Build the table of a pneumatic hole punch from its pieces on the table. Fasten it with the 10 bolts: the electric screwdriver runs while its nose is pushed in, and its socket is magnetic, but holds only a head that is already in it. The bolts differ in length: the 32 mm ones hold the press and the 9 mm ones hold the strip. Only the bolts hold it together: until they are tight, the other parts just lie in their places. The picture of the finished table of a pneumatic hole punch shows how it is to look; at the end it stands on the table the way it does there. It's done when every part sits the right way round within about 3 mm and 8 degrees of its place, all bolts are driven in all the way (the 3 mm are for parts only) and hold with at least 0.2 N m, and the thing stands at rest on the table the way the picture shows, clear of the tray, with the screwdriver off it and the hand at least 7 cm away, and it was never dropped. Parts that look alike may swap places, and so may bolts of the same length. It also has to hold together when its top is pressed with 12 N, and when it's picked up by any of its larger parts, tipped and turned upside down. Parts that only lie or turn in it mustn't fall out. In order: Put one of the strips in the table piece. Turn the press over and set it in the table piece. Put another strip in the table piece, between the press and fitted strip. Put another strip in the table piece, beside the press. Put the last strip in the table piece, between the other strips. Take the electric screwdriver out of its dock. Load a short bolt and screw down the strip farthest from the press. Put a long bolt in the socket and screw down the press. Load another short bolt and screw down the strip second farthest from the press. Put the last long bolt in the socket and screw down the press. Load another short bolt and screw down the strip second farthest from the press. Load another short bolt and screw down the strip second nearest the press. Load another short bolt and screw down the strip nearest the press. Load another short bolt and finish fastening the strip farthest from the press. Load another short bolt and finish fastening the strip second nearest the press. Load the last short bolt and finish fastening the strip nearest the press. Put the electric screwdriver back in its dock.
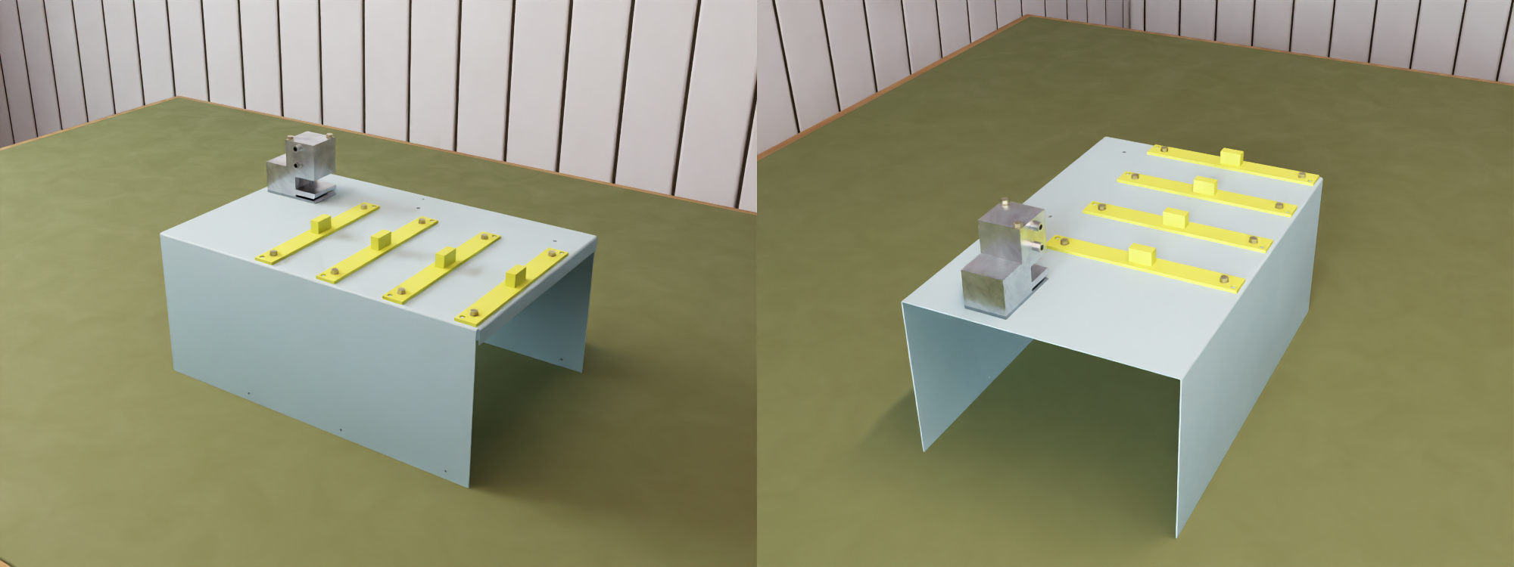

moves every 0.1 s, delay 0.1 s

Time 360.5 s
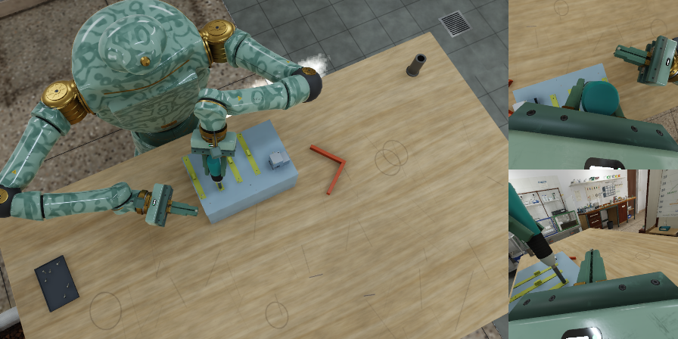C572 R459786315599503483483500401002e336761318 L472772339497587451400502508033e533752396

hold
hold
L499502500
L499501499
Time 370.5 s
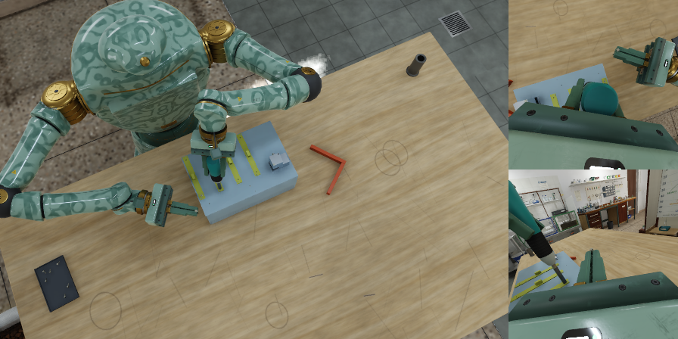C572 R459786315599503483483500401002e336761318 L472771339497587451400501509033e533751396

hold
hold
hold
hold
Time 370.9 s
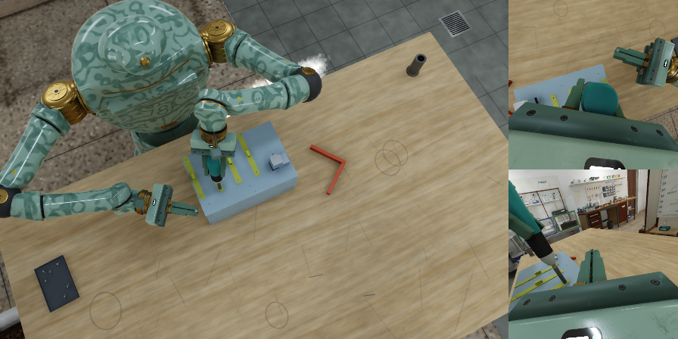C572 R458786315599503483483501401002e336761318 L472771338497587451400501509033e533751396

hold
hold
hold
hold
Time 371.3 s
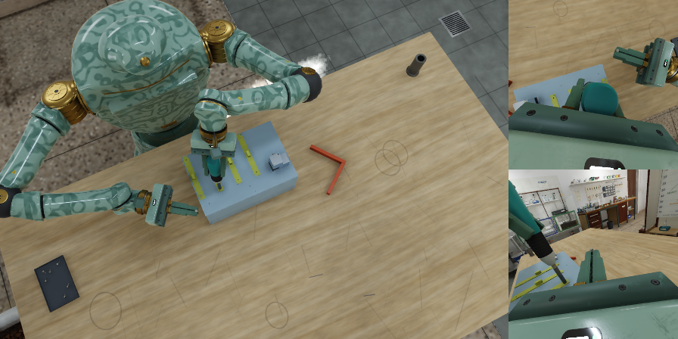C572 R459786315599503483483500401002e336761318 L472771338497587451400501509033e533751396

hold
hold
hold
hold
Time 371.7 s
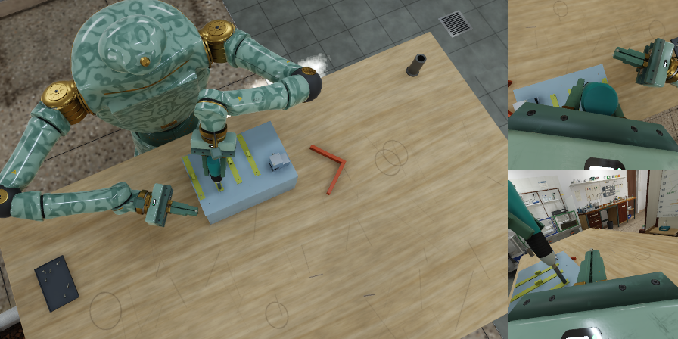C572 R458786315599503483483501401002e336761318 L472771338497587451400501509033e533751396

hold
hold
hold
hold
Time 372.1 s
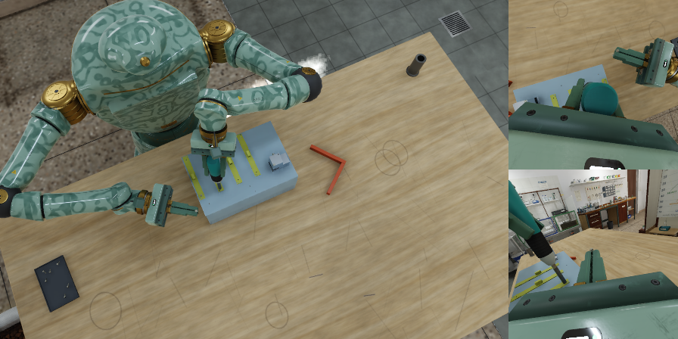C572 R458786315599503483483501401002e336761318 L472771338497587451400501509033e533751396

L500500502502500500500
L500500502501500500500
L500500502500500500500
L500500502500500500500
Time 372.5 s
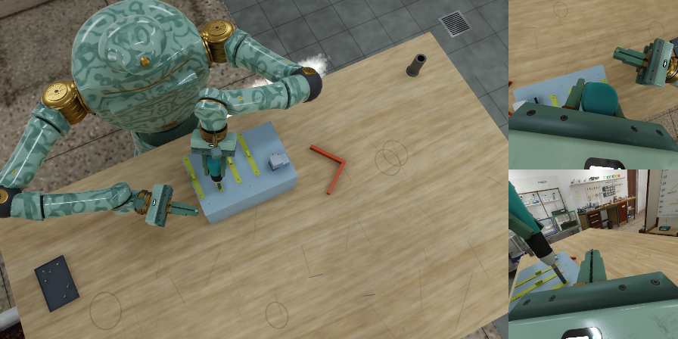C572 R458786315599503483483501401002e336761318 L472771339497587450400501509033e533751396

L500499502500500500500
L500500502499500500500
L500499502
L500499501
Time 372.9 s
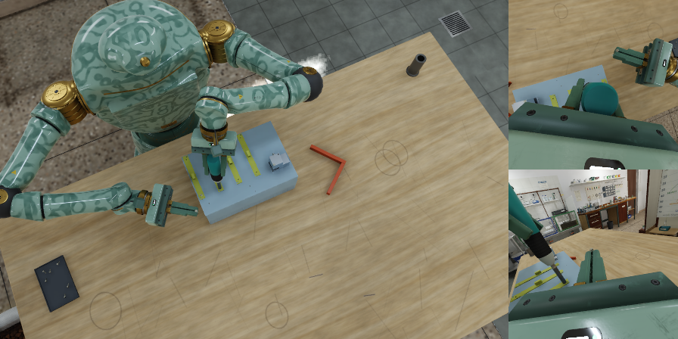C572 R458786315599503483483501401002e336761318 L472771339496586449400501508033e534752397

hold
hold
hold
hold
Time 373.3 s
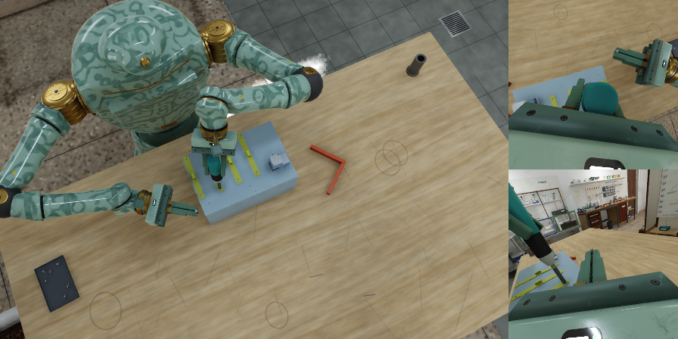C572 R458786315599503483483501401002e336761318 L472771339496585448400501508033e534752397

hold
hold
hold
hold
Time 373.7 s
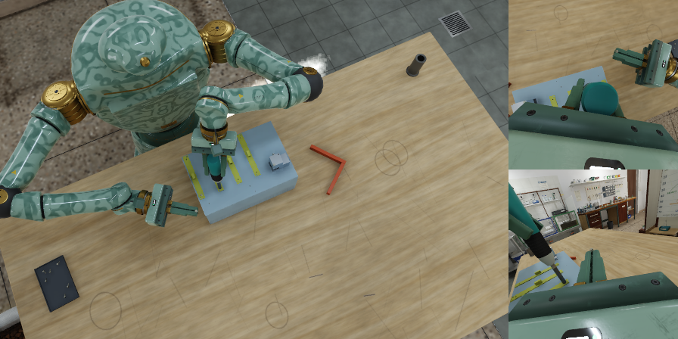C572 R458786315599503483483501401002e336761318 L472771339496585448400501509033e534752397

hold
hold
hold
hold
